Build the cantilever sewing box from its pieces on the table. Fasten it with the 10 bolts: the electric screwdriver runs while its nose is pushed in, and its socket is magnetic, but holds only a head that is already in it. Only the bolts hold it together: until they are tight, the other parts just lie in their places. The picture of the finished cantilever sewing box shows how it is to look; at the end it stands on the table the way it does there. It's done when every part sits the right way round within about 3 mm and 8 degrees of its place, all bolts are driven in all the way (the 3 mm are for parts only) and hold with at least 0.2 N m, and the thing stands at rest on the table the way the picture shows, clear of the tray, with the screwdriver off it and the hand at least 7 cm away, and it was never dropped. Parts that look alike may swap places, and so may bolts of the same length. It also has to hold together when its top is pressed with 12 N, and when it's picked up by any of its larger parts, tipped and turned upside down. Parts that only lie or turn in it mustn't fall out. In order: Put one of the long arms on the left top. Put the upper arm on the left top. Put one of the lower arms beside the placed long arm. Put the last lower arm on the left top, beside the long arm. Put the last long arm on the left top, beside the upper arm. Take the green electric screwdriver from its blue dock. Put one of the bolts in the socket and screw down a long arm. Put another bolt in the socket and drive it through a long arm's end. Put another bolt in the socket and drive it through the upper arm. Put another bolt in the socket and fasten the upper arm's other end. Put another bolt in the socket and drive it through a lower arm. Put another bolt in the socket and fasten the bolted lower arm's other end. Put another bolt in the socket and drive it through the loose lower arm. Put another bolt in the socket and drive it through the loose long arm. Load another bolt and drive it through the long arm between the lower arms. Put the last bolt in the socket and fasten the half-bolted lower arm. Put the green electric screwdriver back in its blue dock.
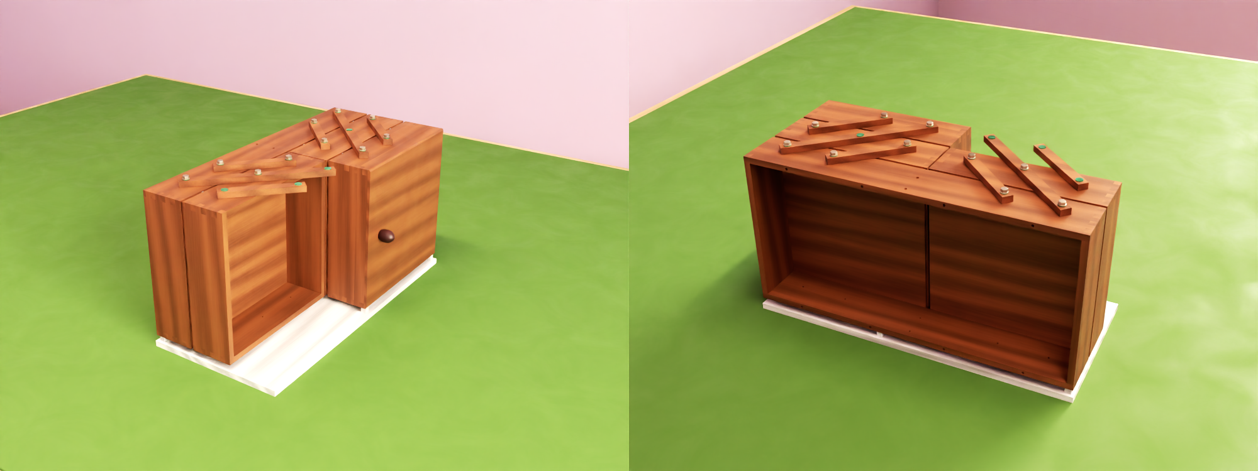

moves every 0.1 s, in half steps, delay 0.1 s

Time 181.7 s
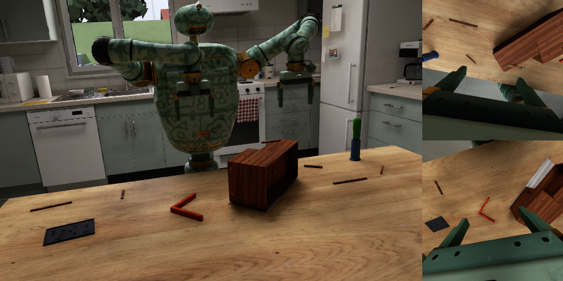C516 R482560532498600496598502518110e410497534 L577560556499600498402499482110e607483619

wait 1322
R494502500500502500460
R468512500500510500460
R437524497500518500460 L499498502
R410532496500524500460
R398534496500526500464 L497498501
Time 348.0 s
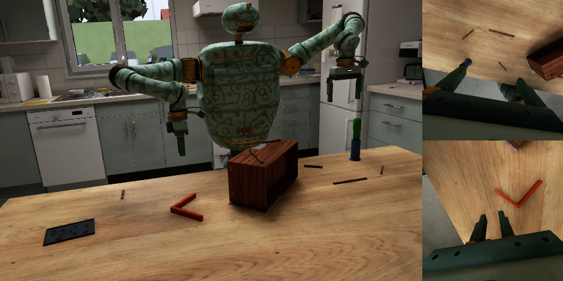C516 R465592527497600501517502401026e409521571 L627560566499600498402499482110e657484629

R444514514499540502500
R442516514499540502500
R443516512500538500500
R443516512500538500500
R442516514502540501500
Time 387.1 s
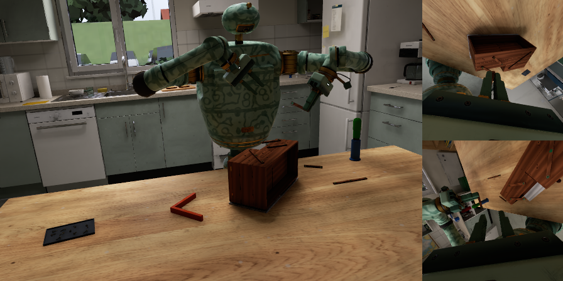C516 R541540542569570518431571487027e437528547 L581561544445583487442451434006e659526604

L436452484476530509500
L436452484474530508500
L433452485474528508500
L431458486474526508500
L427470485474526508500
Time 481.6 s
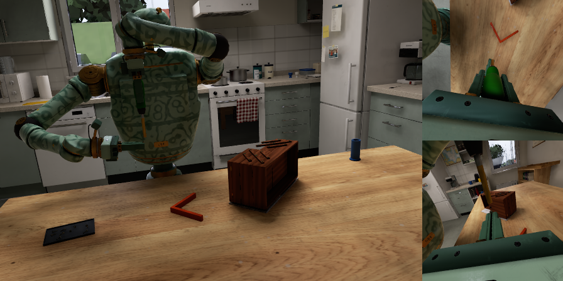C516 R440575506597512522522503403002e327561537 L440538505502600499518499402034e503500536

hold
hold
hold
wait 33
L500500503
L502508504
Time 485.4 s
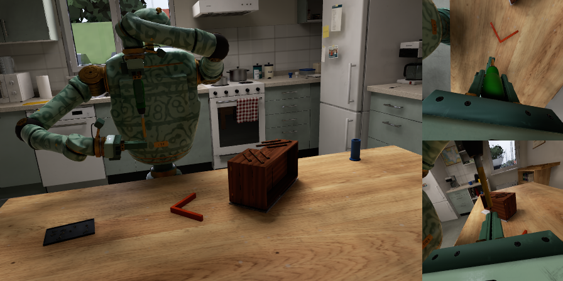C516 R441574506597512522522502402002e328561536 L440538505502600499518499402034e503500536

L504514505
R502498501 L502514504
L500510503
L500508500
L500508500
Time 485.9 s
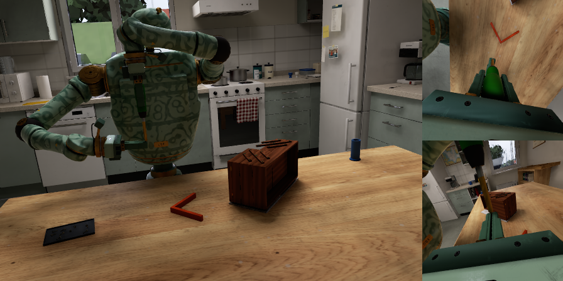C516 R442574506597512522522502402002e328561536 L441541506502600499518499402034e505502536

L502510501
L500512503
hold
R499492502500500497500 L499504502
L499500502
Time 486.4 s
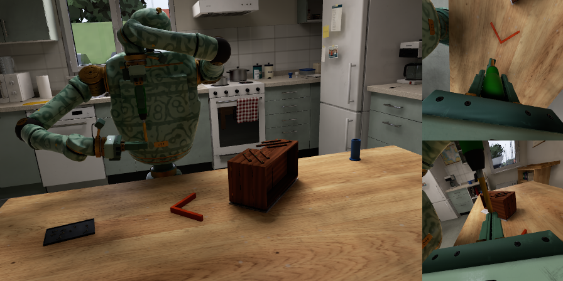C516 R441575506597513522522502402001e328561536 L441543506502600499518499402034e505503535

R500496503 L499496502
hold
hold
hold
hold
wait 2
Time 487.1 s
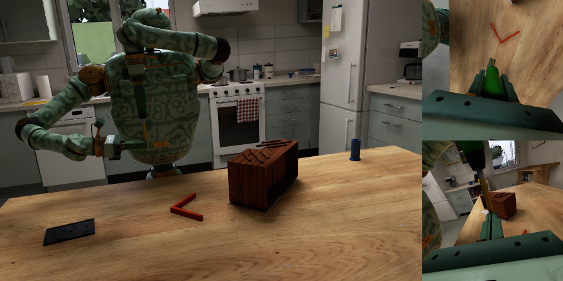C516 R441574506597512522522502402001e328561536 L441542506502600499518499402034e505502536

hold
hold
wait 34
R502498501500500500515
R502498501500500500509
hold
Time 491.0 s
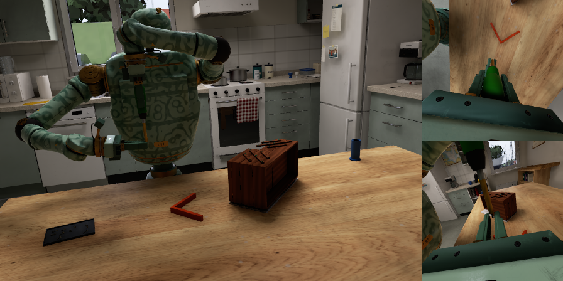C516 R442574506597512522522502402016e328561536 L441542506502600499518499402034e505503536

hold
R493500500
R474500495500500503500
R453504490502500507506 L503494502
R440514483507502518500 L511486506
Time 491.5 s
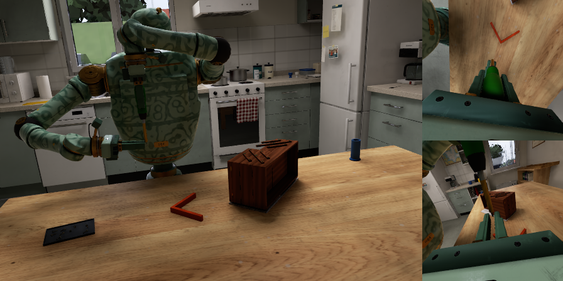C516 R438574505597513522522503402010e327561537 L441543506502600499518499402034e505503536

R439526482511502528500 L527482510
R449532485513504532500 L555490520
R458532486512504534500 L579500528
R462532487514506535500e486458492 L594506535
R462532487514508535500 L599506538
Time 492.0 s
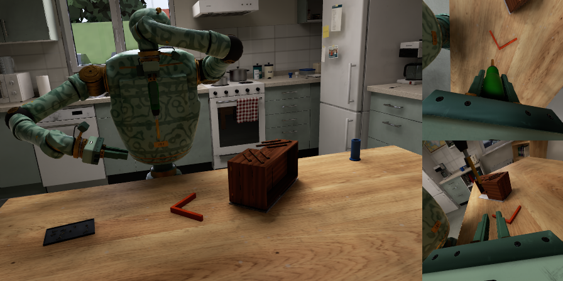C516 R424582501591535521516518403016e320551538 L453541510501600499518498402034e516502538

R462532487512508534500 L599504538e593516539
R461532486511510536500e495472494 L598502535
R461532486511510536500 L600504537
R460536487511512536500 L601510535
R460526483509512534500 L601502532
